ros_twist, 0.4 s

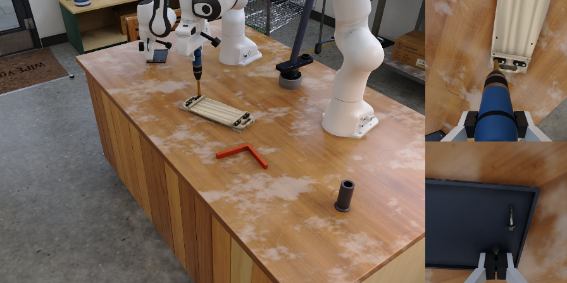R 408 -578 16, 1 -1 -100, 49 87 0, 2. L 415 -117 212, -3 4 -100, 87 49 0, 36. Camera 1173 1180 917, -43 -67 -60, -84 55 -2

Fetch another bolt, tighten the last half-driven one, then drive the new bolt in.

right_twist: {linear: {x: 0.000, y: 0.000, z: 0.000}, angular: {x: 0.00, y: 0.00, z: 0.00}}
right_gripper: {position: 0.000}
left_twist: {linear: {x: 0.000, y: 0.002, z: -0.003}, angular: {x: 0.00, y: 0.00, z: 0.00}}
left_gripper: {position: 0.000}
